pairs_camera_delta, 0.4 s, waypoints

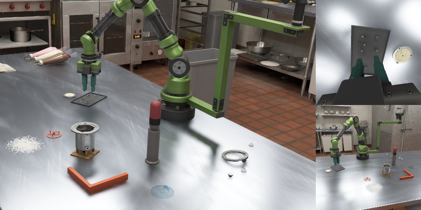R -304 -74 1806, -6 93 36, -99 -11 9, 26. Camera 657, 6 -93 -36

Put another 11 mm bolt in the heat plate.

position x=+8 y=+6 z=-7 rotation rx=+1.7 ry=-25.1 rz=-9.7
